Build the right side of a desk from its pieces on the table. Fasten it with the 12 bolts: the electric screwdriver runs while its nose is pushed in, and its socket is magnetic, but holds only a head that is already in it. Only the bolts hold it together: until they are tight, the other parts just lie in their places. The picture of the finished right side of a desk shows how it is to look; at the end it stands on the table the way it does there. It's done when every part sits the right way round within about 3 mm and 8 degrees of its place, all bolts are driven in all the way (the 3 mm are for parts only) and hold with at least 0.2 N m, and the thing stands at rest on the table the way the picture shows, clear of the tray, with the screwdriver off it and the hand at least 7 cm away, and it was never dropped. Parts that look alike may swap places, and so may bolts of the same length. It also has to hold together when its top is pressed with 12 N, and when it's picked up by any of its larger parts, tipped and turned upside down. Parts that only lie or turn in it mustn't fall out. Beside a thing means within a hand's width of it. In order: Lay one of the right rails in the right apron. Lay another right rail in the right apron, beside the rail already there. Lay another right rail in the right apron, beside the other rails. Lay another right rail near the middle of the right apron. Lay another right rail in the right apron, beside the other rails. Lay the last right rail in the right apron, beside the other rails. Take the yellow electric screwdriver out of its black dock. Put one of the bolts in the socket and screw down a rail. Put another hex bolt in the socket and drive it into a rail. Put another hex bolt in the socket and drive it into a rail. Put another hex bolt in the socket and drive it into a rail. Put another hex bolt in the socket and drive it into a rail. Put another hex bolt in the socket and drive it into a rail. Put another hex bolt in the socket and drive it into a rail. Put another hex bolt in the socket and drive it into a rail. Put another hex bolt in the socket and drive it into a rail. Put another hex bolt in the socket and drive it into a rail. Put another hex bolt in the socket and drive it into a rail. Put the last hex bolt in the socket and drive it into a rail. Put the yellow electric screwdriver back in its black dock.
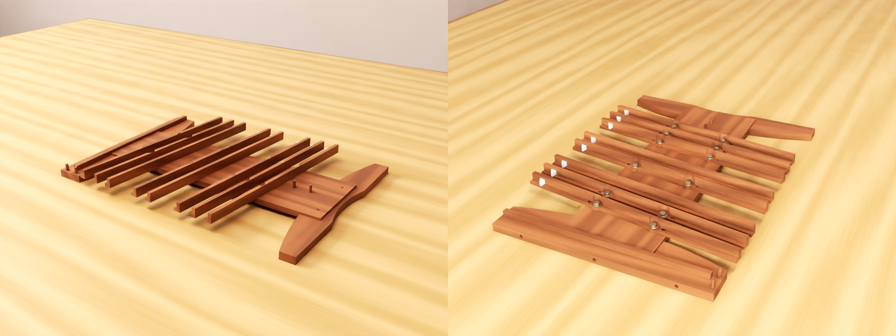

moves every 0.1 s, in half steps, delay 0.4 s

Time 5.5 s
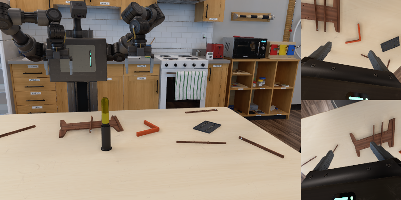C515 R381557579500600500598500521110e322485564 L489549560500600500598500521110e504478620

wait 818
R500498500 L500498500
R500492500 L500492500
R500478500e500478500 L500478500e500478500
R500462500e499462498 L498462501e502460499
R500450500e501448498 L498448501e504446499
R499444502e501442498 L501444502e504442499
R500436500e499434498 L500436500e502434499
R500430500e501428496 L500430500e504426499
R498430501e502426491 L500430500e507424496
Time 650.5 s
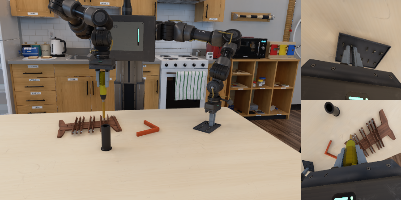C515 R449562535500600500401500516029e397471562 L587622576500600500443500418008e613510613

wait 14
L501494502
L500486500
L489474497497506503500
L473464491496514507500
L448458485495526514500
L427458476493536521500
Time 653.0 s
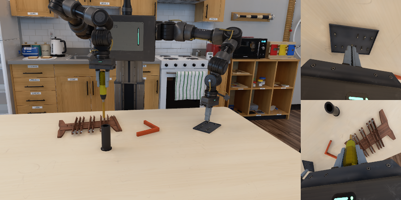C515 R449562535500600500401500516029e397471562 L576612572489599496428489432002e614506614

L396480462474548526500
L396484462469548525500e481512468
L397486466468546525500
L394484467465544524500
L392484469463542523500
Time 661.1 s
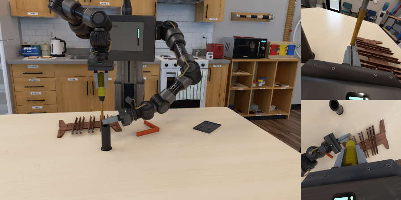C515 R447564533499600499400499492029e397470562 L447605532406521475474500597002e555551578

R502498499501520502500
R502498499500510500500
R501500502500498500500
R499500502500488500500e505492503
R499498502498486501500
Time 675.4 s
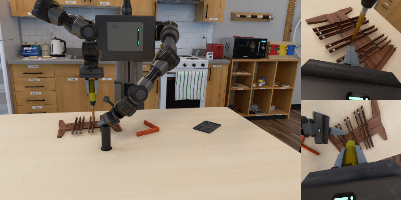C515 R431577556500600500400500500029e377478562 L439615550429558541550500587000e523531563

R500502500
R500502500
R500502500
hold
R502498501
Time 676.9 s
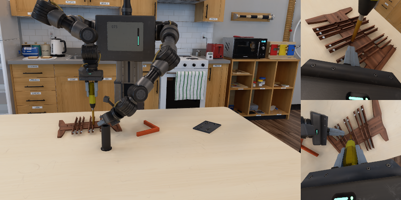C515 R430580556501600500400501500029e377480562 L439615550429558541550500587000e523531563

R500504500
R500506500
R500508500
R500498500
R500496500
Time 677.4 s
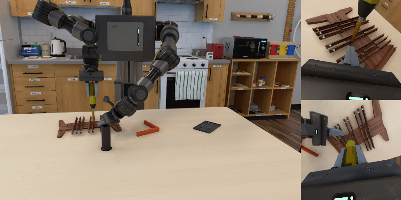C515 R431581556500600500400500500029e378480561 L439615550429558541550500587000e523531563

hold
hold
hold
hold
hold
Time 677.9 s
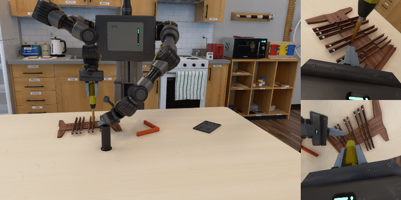C515 R430580556500600500400500500029e377480561 L439615550429558541550500587000e523531563

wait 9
R500502500 L500502500
R500506500 L500504500
R500510500 L501506502
R500510500 L501508502
R500510500
L500508500
L500510500
R500508500
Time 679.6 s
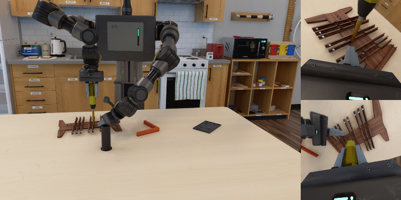C515 R431581556500600500400500500029e378481561 L439615550429557541550500587000e523531564

hold
L502512499
hold
hold
hold
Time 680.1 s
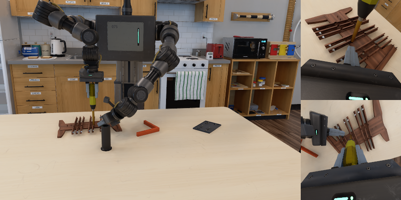C515 R431581556500600499400500500029e378481561 L439615550429557541550501587000e522532564

hold
R498508501
hold
R500508500
hold
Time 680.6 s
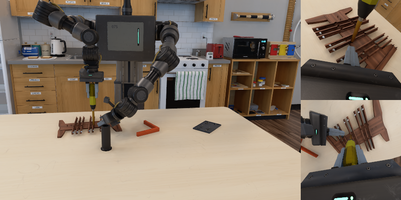C515 R431582556500600499400500500029e378481561 L439615550428557541550501587000e522532564

hold
R499508498
hold
R500508500
hold
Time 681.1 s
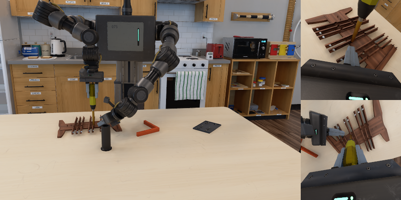C515 R431582556500600499400500500029e378482561 L439615550428557541550501587000e522532564

hold
hold
R502508499
hold
R500508500
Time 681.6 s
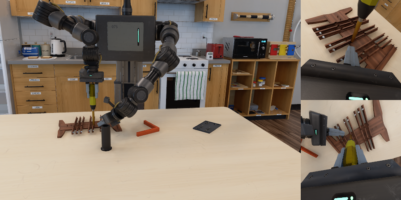C515 R431582556500600499400500500029e378482561 L439615550428557541550501587000e522532564

hold
R498510501
hold
hold
hold
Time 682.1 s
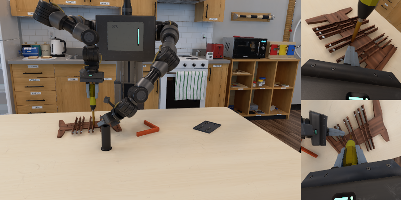C515 R431582556500600499400500500029e378482561 L439615550428557541550501587000e522532564

hold
hold
hold
hold
R500508500
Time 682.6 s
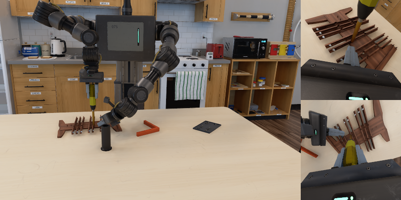C515 R431582556500600499400500500029e378482561 L439615550428557541550501587000e522532564

hold
hold
hold
R500508500
hold
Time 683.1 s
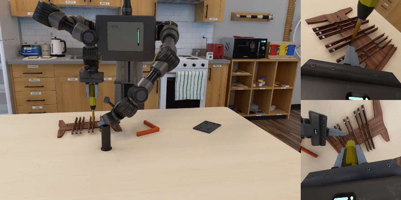C515 R431582556500600499400500500029e378482561 L439615550428557541550501587000e522532564

hold
hold
hold
hold
hold
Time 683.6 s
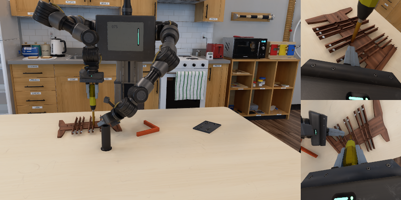C515 R431582556500600499400500500029e378482561 L439615550428557541550501587000e522532564

hold
hold
hold
hold
hold
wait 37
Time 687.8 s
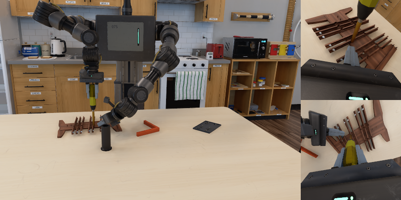C515 R431582556500600499400500500029e378482561 L439615550428557541550501587000e522532564

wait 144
R500504500
R499498498
R500490500
R498484501
R500476500
R501474498 L501510504
R501484498 L503504503
L504496501499500496514
L513480503504496493509
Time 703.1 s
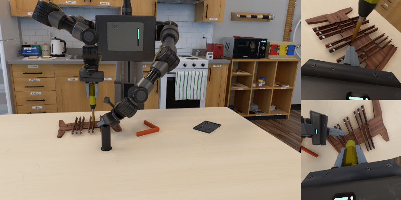C515 R430580556500600500400500500029e377480562 L439615550428557541550500587000e522532564

L524464506508490490500
R501496502 L549462512515482479500
L571466516521474471500
L588470520526468466500
L599474523529462463500
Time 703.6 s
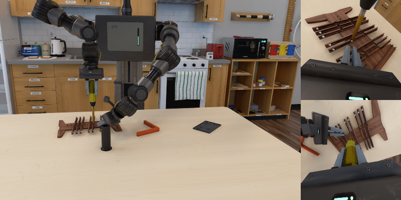C515 R430578556500600500400500500029e377478562 L440613550430558540548497588014e527527562

L604478524531458461500
L604480526529458461500
L601484528527458462500
L599488529525454464500
L600490527525452464500e578478528
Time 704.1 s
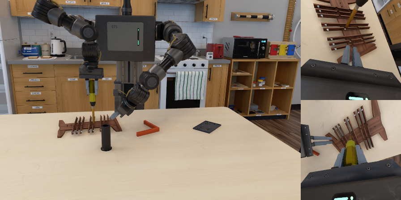C515 R431577556500600500400500500029e377478562 L461605555437569535517469593008e548513561

L600492525524452465500
R500496500 L602494524522450465500
R500494500 L604500524520448466500
R500488500 L601502522518448466500
R502484499 L603506522516448467500
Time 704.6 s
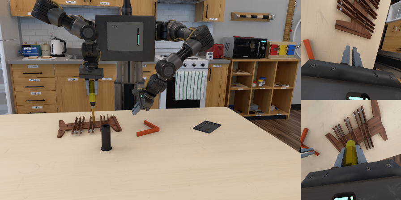C515 R431577556500600500400500500029e377478562 L489601562449582528462450578008e569505568

R505480495 L601508522514448469500
R508480490500502500500 L602508524512444470500e564504551
R514478484500504500500 L601506522511444472500
R519476478500506500500 L605510521509442473500
R524472473500506500500 L605512521507442473500
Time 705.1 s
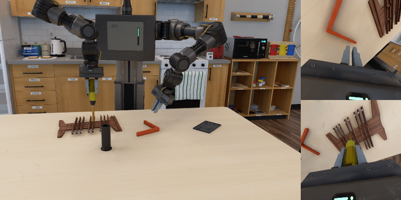C515 R431575556500600500400500500029e377476562 L514601568462590521422457545008e586501578

R527472470500506500500 L604514524505442474500e552510561
R530472467500508500500 L604518526503442474500
R536476465500510500500 L601522528502440477500
R534482464498510501500 L600522527500440477500
R532484464498508501500 L599520523498440478500
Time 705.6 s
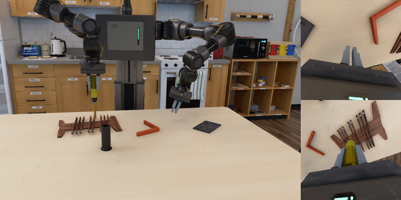C515 R435569550500600500400500504029e382473562 L540604573476596512403476496008e601502593

R527486468500506500500 L593524522497444480500
R526486472500506500500 L583528523495448483500e528520557
R520488476500506500500 L565528520496460486500
R518490481 L549526512497472490500
R510490485499504498500 L528520505496484495500
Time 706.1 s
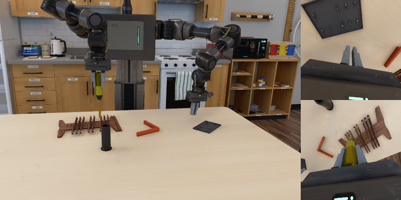C515 R444564541500600500401500512029e391471561 L566609580492600504416495445008e612504609

R506496490 L511516501
R501496496
hold
R500498500 L498500501
hold
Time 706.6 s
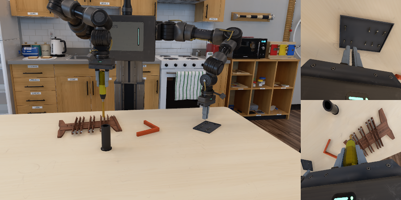C515 R448562536501600500401500516029e396471562 L580616583500600500434500425008e615508616

hold
hold
hold
hold
hold
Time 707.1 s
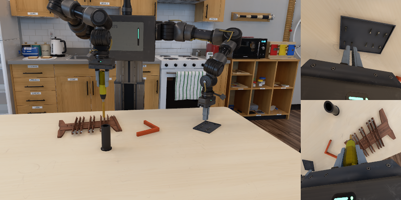C515 R448562535501600500401501516029e396471562 L580616583500600500434500425008e614508616

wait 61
L500500500
L500504500
L500508500
L499514502501498498500
L501518502
L500518500500498500500
L502514499
L500512500
L498510501
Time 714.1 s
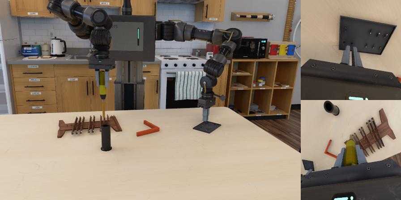C515 R448562535501600500401501516029e396471561 L579619583501600500435501424008e613509614

L498506501
L498504501
hold
hold
hold
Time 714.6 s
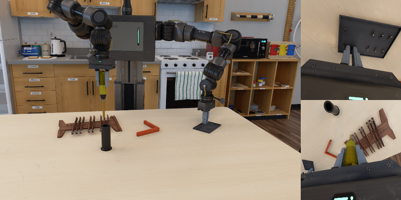C515 R448562535501600500401501516029e396471562 L580622583500600500435500424008e613511614

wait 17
L500502500
L499502498500500500492
hold
hold
L500502500
hold
hold
hold
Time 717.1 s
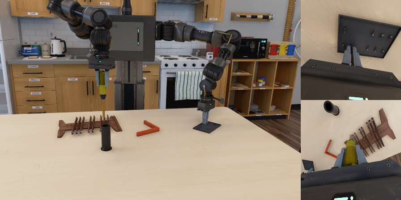C515 R448562535501600500401501516029e396471562 L579622583500600500435500424002e613511613

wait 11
L500498500
L500490500
L494476491499504502500
L483464482498510507500
L463460464497520511500
L446460446494530516500
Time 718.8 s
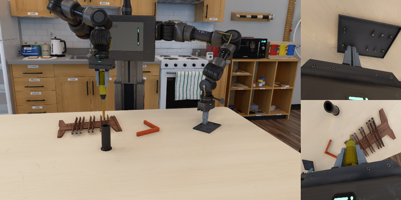C515 R448562535501600500401501516029e396471562 L579622583500600500435500424002e613511614

L430462434489540522500
L422466428486544526500
L418470429485546527500
L412472429480546526500e479496462
L409476432476546525500
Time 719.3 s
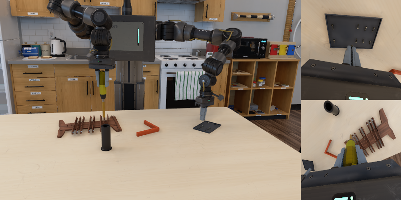C515 R448562535501600500401501516029e396471562 L571613574491600497424491436002e612507611

L408480436474546526500
L405484441472546526500
L404488443468546525500
L401488450465544524500
L404488458463542525500e473522470
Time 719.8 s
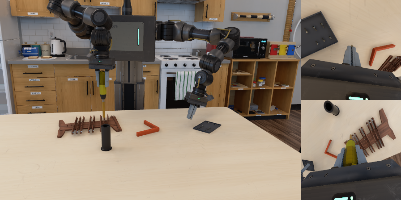C515 R448562535501600500401501516029e396471562 L549606556466593490410465475002e606508601

L401488463463540523500
L400492469461538523500
L399496472458534522500
L401498473454534523500
L401500477454532521500
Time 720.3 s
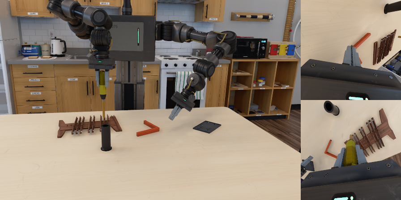C515 R448562535501600500401501516029e396471562 L521602541439578483422445529002e599513592

L400502482451530519500
L395506489449526520500e450556476
Re505494503 L395512495448524520500
L395514502448522520500
L396516506447520519500
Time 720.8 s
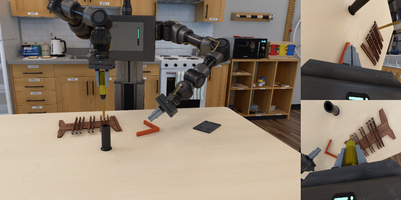C515 R448562535501600500401501516029e396471562 L495602535421557478447453570002e589525586

L400516506451516518500
L411516508456510514500
L420514503466508511500
L431506498479504508500
L442500493489502505500
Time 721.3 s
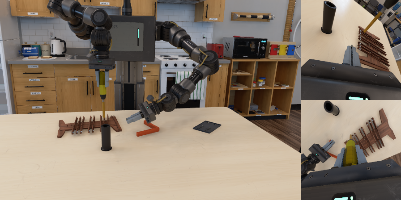C515 R449562535501600500401501516029e396471562 L469605534409532475469484594002e572542581

L454496490
L466496491
L476496494
L487498497
hold
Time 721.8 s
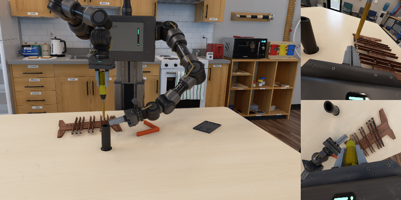C515 R448562535501600500401501516029e396471562 L452606533406521474474500596002e558551580

hold
hold
hold
hold
hold
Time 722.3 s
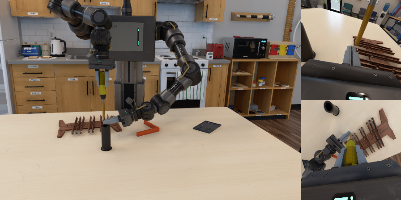C515 R448562535501600500401501516029e396471562 L448606532406521474473500596002e556552579

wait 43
L498498501497500505500
L498498501495500514500
L499500502495500514500
L501500502498500509500
L500498500
hold
hold
hold
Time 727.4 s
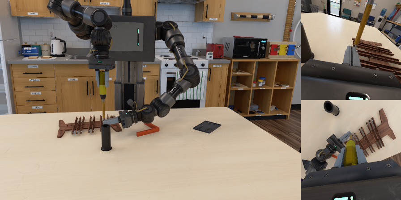C515 R448562535501600500401501516029e396471562 L448606532404513474473500596002e554556581

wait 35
R499500496500504500500
R497506490500510500500
R497508490501514502500
R496506493500516500500
R499502496500516500500
R499502498500516500500 L500498500
R501502502500512500500
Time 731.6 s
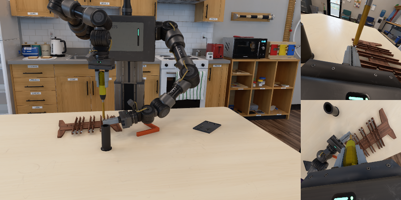C515 R448563534501600500402501521029e397472561 L448606532404513474473500596002e554556581

R501502502498510501500
R500502500500508500500
R501504498500506500500
R499504498500508500500
R498502499498512501500
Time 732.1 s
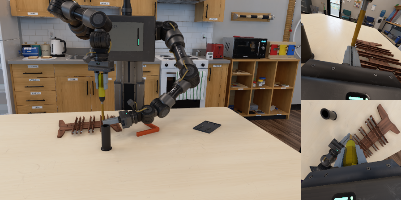C515 R448564533500600500406500534029e397474561 L448606532404513474473500596002e554556581

R496502501500514500500
R497502505500514500500
R500502506500504500500
R504502505500492500500
R504502501501480502500
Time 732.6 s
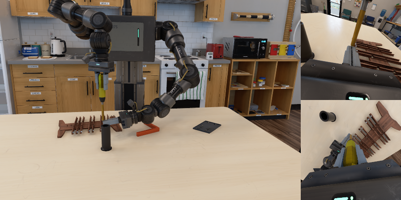C515 R448565533501600500409500541029e396474561 L448606532405514474473500596002e554556581

R504502499501474502500
R499502498502476499500
R498502499499484498500
R498502501499496498500
R498502501500508500500 L499496502
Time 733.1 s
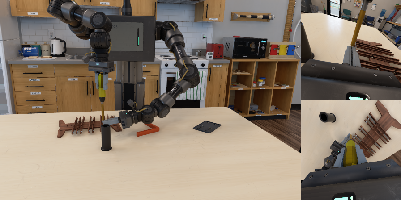C515 R448565533500600500407500537029e398474561 L448606532405514474473500596002e554556581

R501502502500514500500
R501502502500514500500
hold
hold
hold
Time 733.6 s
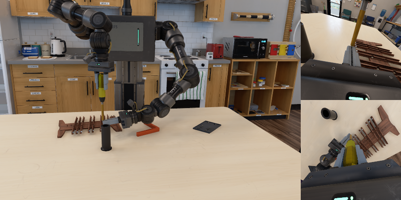C515 R448565533500600501405500532029e397474561 L448606532405514474473500596002e554556581

hold
hold
hold
hold
hold
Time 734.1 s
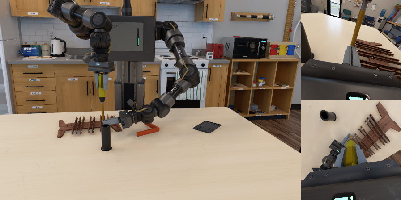C515 R448565533500600500407500537029e397474561 L448606532405514474473500596002e554556581

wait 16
R498496501
R499492502
R502488506
R503486510
R505486511
R503490510
hold
hold
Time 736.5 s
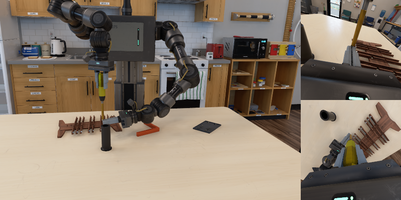C515 R448563534500600501407500537029e397473561 L448605532404513474473500596002e554556581

hold
hold
hold
hold
hold
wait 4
